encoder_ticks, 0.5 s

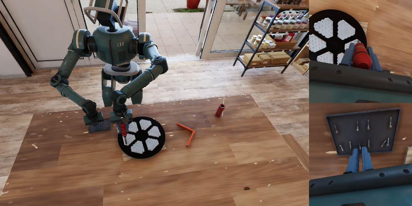R joints 64 20 -76 79 -115 89 -146, 502 -78 32, 0 0 -100, -37 93 1, 9. L joints 103 19 -108 66 -86 75 -120, 624 133 205, 25 6 -97, 23 -97 0, 30. Torso joints 362. Base. Camera 1100 282 983, -66 1 -75, -2 100 4
2776,2279,1182,2949,745,3064,389,9,3219,2267,820,2798,1069,2902,680,30,362,0,0,2048

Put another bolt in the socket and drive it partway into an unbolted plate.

2771,2274,1179,2940,738,3060,407,10,3217,2270,819,2804,1066,2899,684,0,362,0,0,2048
